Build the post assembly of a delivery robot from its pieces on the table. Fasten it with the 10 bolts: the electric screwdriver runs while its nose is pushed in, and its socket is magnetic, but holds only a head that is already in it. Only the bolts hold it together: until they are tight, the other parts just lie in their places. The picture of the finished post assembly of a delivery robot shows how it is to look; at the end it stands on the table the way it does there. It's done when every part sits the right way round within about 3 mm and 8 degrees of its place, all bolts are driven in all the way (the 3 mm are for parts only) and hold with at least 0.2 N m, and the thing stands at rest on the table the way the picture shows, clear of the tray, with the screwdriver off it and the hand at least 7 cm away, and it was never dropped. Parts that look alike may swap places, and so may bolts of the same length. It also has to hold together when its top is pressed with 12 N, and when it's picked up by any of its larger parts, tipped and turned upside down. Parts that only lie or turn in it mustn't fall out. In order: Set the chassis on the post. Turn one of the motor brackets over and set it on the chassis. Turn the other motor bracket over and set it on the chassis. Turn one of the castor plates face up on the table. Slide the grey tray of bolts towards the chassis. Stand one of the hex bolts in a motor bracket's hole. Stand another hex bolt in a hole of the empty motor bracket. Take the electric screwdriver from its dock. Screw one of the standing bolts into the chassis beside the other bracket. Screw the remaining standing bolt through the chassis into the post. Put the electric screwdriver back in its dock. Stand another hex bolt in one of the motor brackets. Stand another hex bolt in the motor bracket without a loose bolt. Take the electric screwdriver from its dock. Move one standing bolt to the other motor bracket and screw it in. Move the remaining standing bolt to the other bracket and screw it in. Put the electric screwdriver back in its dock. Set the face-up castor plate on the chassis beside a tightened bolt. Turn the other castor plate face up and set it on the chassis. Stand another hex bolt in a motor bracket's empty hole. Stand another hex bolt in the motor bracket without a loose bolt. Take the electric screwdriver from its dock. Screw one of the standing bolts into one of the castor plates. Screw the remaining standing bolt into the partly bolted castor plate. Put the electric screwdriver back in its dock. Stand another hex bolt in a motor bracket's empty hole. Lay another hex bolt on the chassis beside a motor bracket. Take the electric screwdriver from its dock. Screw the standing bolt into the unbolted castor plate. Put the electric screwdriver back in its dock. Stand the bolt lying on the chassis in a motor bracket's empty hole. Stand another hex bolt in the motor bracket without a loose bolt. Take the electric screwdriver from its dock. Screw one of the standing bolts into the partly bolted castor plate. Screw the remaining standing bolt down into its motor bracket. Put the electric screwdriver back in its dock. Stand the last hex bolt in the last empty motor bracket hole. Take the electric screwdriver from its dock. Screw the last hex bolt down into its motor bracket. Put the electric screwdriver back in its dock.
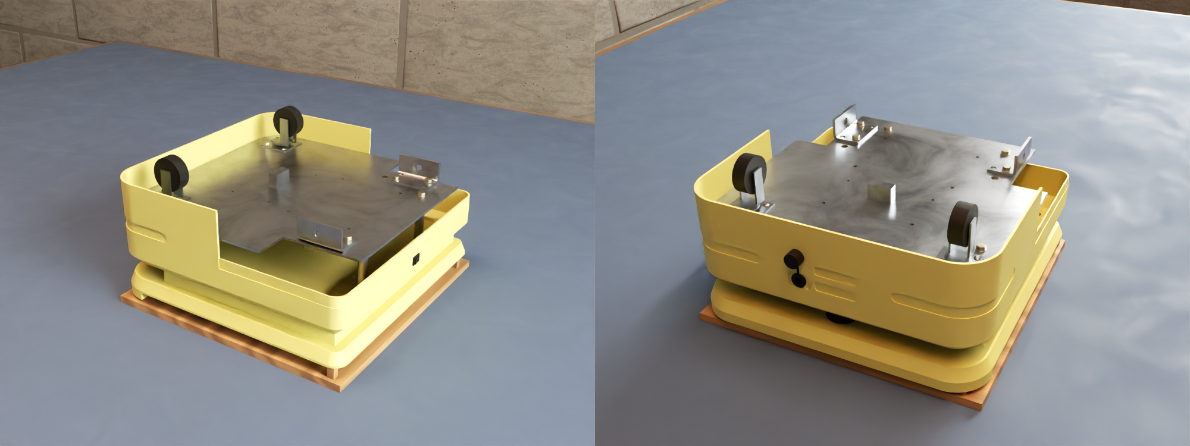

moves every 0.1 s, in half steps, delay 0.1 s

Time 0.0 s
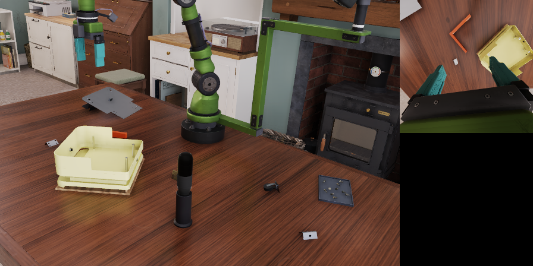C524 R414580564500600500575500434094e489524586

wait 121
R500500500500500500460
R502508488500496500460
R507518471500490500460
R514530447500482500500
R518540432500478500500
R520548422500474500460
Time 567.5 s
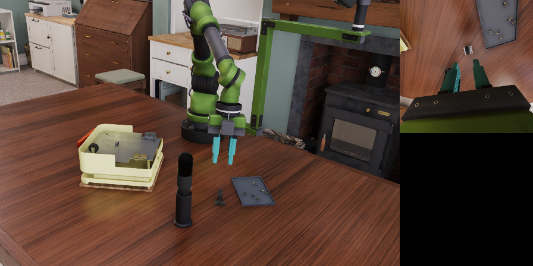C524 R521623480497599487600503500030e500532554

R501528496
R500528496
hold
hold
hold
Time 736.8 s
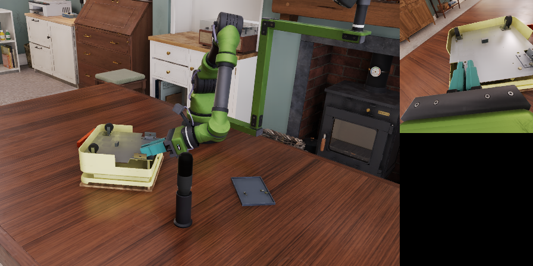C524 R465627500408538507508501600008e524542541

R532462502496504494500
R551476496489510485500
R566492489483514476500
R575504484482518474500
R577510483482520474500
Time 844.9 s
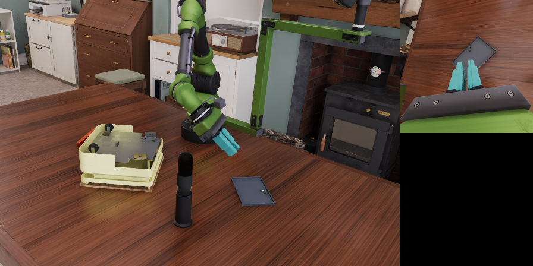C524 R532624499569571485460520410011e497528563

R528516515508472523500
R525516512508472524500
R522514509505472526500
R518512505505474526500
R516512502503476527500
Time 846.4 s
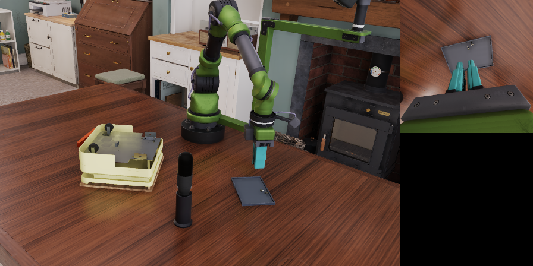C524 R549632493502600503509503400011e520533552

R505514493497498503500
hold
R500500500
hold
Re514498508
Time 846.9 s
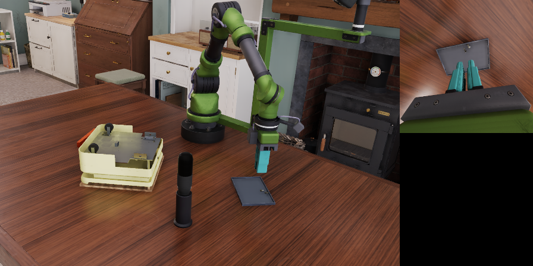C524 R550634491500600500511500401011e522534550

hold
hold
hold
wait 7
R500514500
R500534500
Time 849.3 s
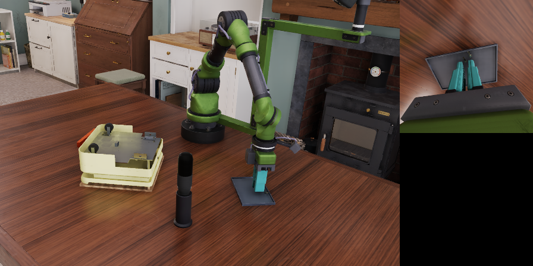C524 R550650492500600500512500401011e527540544

R500506500
R500506500
R500506500
R498506499
R498506499
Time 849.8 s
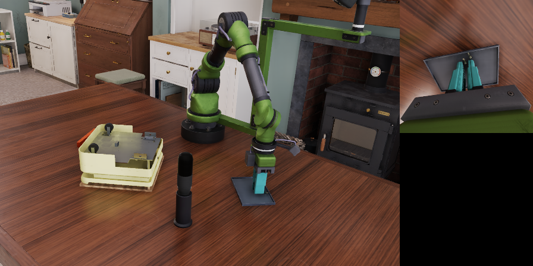C524 R550652492500600500512500401011e527541543

R500506500
R500500500
hold
hold
hold
hold
hold
R500500500500500500489
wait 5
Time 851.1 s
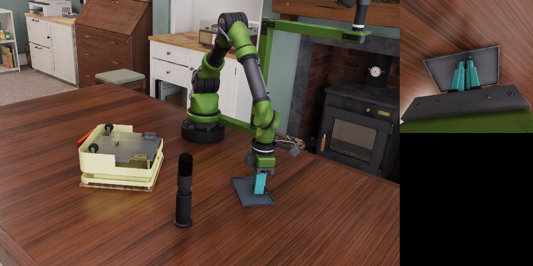C524 R550652491500600500512500401006e527541543

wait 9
R496494500
R485480505
R478480507
R478496507
R483508504
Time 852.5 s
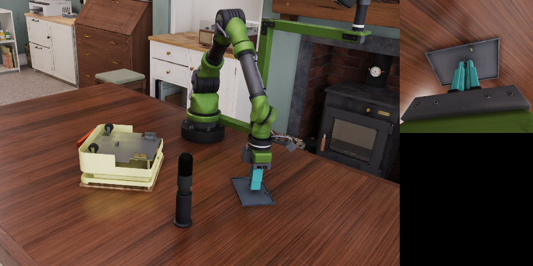C524 R547649492500600500511500401006e525539545

R491506501
hold
hold
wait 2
R500504500
R500508500
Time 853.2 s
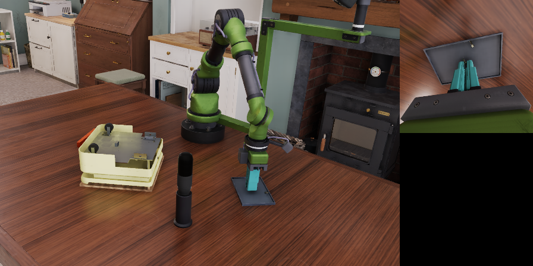C524 R545650493500600500512500401006e524539545

R499508502
R499506502
R500506500
R500506500
R500506500
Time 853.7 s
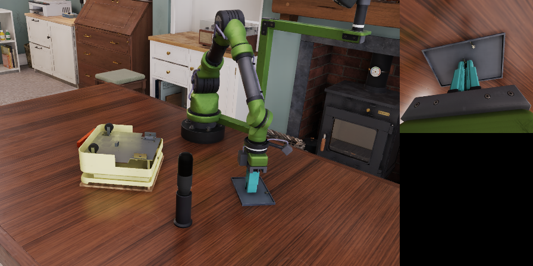C524 R545652493500600500512500401006e525540544

R500500500
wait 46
R500500500500500500514
R500500500500500500505
hold
hold
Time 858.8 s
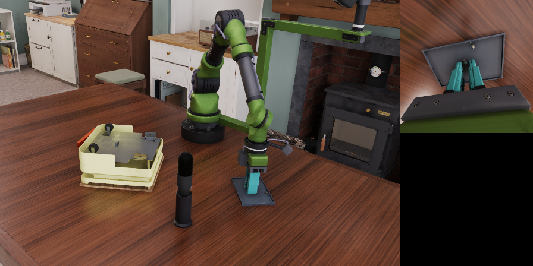C524 R545652493500600500512500401020e525540544

hold
hold
R500496500
R500484500501500498500
R502472501502498494500
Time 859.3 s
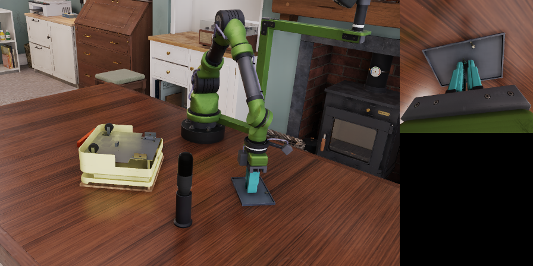C524 R545651493500600500512500401011e525539544

R503474503508492486500
R503482508511488476500
R503488510513486471500
R503490514512486468500
R502492516512486468500
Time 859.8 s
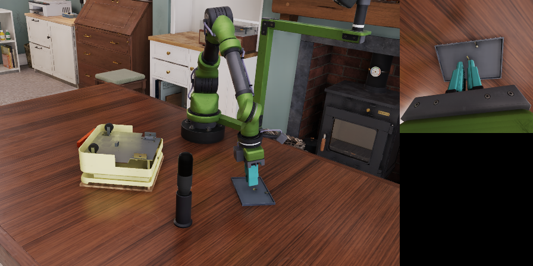C524 R546646495517598509521505402011e516538544

R502492518510484468500
R502492516510484468500
R500494517511486466500
R500492517509488465500
R500492517507488466500
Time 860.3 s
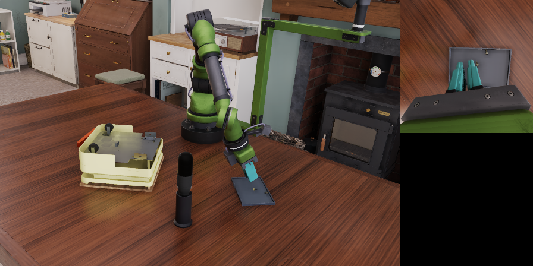C524 R546644499544587522535506407011e503541541

R501492515506488468500
R499494513506490472500
R499496508505494481500
R500498506502496488500
R499498502500498494500
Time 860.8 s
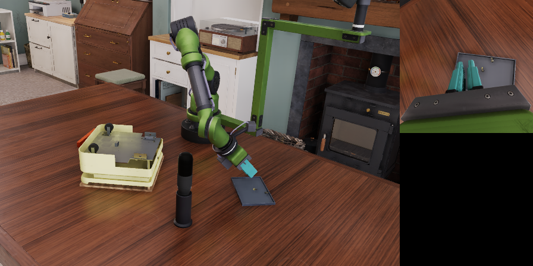C524 R546642503561573530544501410011e492546538

hold
R500500500
hold
Re526492499
hold
hold
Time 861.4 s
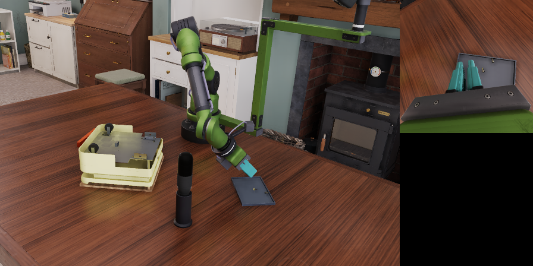C524 R546642503562572531544500410011e493547538

hold
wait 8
R504500489
R508502473
R513508462
R516516459
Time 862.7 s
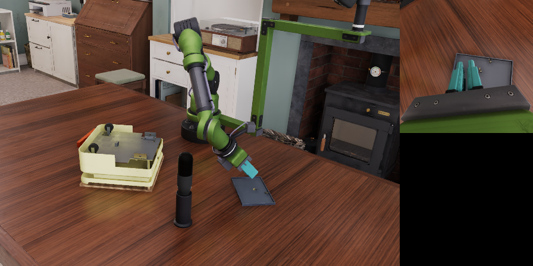C524 R547642500562572530544500410011e494547537

R515522472500498500500
R513524490
R508516501
R504506501500502500500
hold
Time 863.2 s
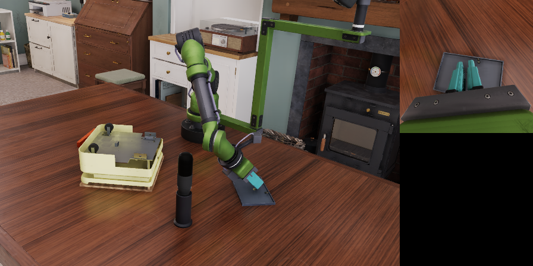C524 R550647495562572531545500411011e496553531

R498500499
hold
R500502500
R500504500
R500508500
R500508500
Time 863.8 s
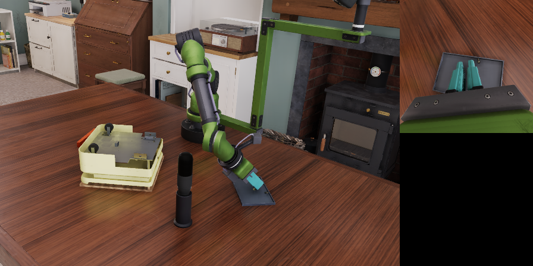C524 R550647495562572531545500410011e496554531

R500506500
R500504500
R500506500
R500506500
R500506500
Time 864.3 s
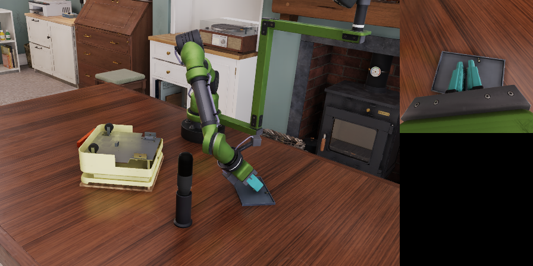C524 R550649495562572531545500410011e496555530

R500506500
R500500500
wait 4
R500500500500500500489
hold
hold
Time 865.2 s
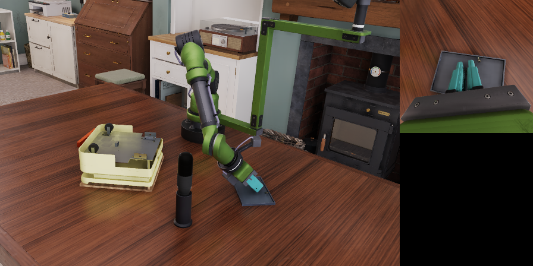C524 R550650495562572531545500410010e496555530

hold
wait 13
R500496500
R496480499501502503500
R490462498504506506500
R472456495508514514500
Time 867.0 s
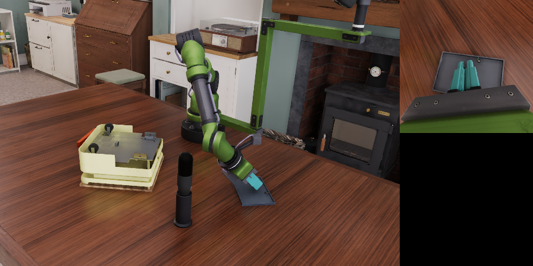C524 R550647494562573531543501410006e496554531

R452460492512522520500
R439466491515526523500
R435470492514526525500
R431474497512526524500
R429476500512528524500
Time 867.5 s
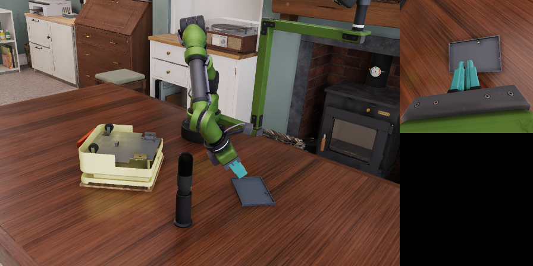C524 R536637493553580527522518404006e498545538

R428478502510528523500
R429478507510528523500
R429480511510528523500
R428480513508530523500
R431482518507530522500
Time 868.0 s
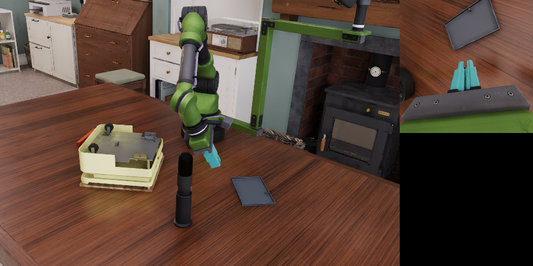C524 R516631494542588522491528404006e499538545

R429482522507530522500
R432484525507530522500
R433484528505532521500
R434484532505532521500
R435484535505532521500
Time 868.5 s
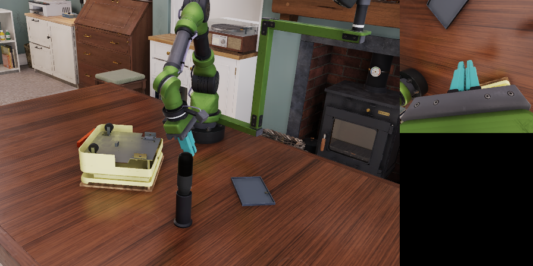C524 R498627501529594516459528413006e500532554

R437486536503532520500
R438486538501532520500
R440486543501534520500
R441488546499534519500
R443490547499532519500
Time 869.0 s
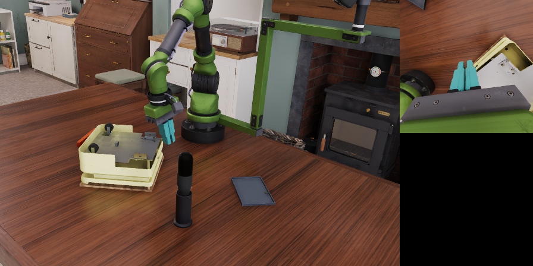C524 R482623512516598511430519431006e501527564

R445490547500532517500
R446490550498534516500
R448492551496534516500
R454500547496530516500
R461508539497526514500
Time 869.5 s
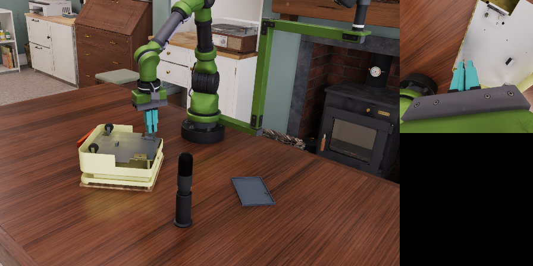C524 R467621525503600505411505456006e503523575

R478520524497516507500
R493526508499506504500
R500520500
R501508498500500500500
hold
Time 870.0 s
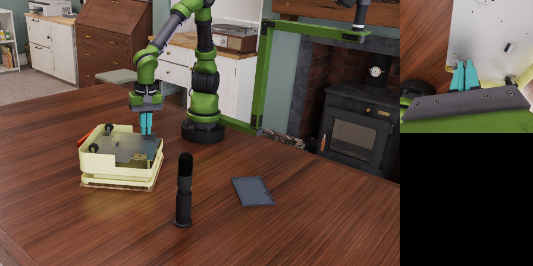C524 R463625529498600504406500465006e503523577

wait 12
R503502499
R503506499
R503510499
R500510500
R500510500
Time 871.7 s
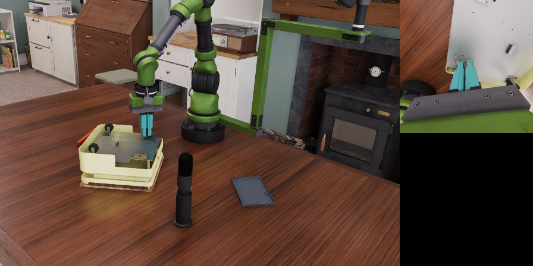C524 R464626529499600504406500465006e503523576

R500508500
R500508500
R500508500
R501510498
R501508498
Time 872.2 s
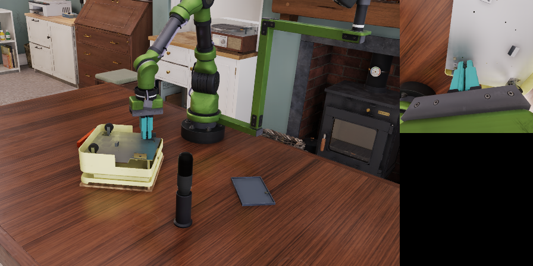C524 R464629529499600504406500465006e502524575

R501506498
R501504498
R501504498
R501504498
hold
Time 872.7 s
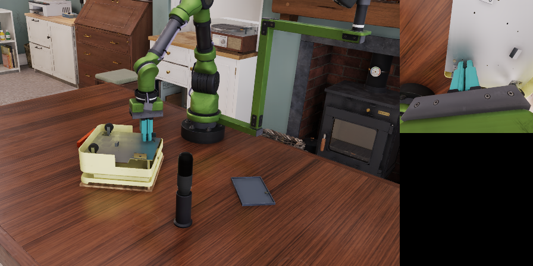C524 R464630528499600504406500465006e502524574

hold
hold
hold
hold
hold
hold
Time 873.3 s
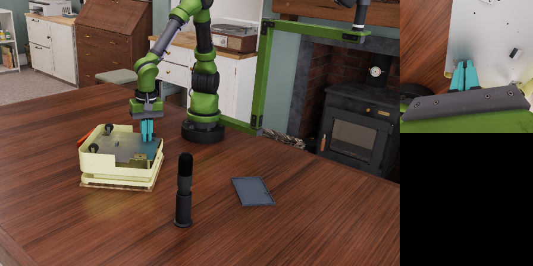C524 R464630528499600504406500465006e502524573

hold
hold
hold
hold
hold
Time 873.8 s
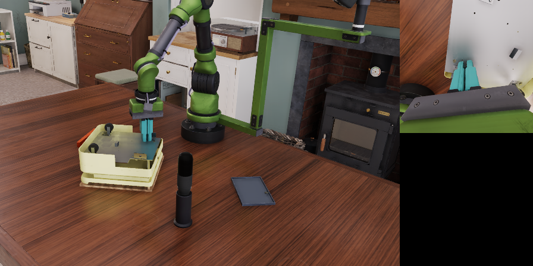C524 R464630528499600504406500465006e502524573

hold
hold
hold
hold
hold
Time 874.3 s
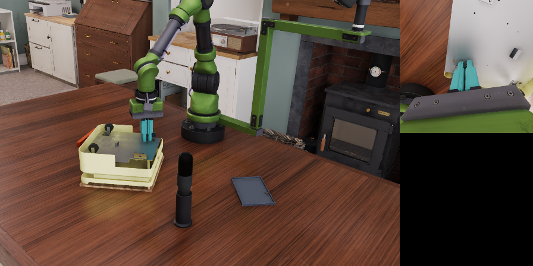C524 R464630528499600504406500465006e502524573

hold
hold
hold
hold
hold
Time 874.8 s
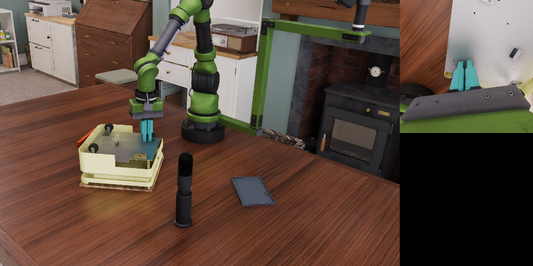C524 R464630528499600504406500465006e502524573

hold
hold
hold
hold
hold
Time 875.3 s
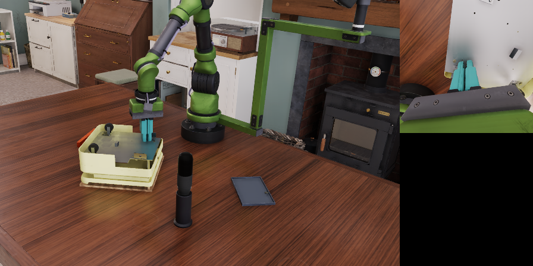C524 R464630528499600504406500465006e502524573

hold
hold
hold
hold
hold
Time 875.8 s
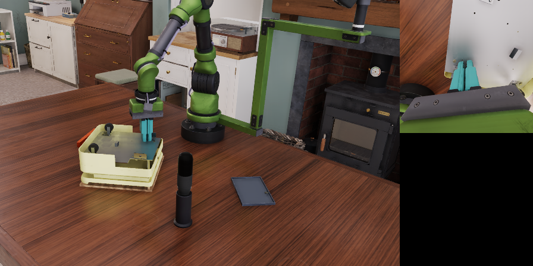C524 R464630528499600504406500465006e502524573

hold
hold
hold
hold
hold
hold
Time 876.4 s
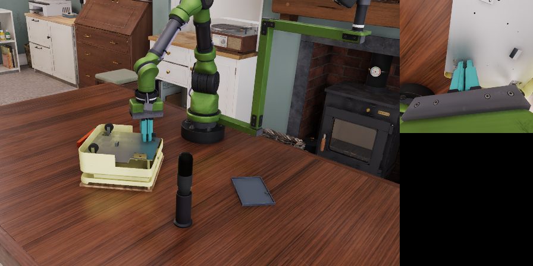C524 R464630528499600504406500465006e502524573

hold
hold
hold
hold
hold
